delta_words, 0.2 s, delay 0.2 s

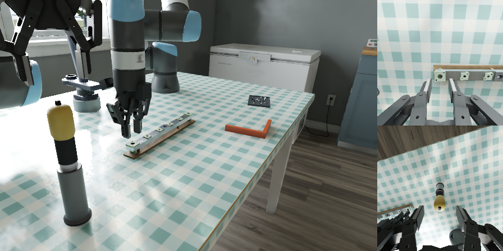R -176 66 344, 0 100 1, -75 0 -67, 63. L -137 260 597, -1 100 -2, 52 2 85, 34. Camera 342, 1 39 92, 100 -3 0

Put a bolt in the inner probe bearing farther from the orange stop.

R right 0 tipaway 0 L right 2 up 3 away 1 tipaway 0
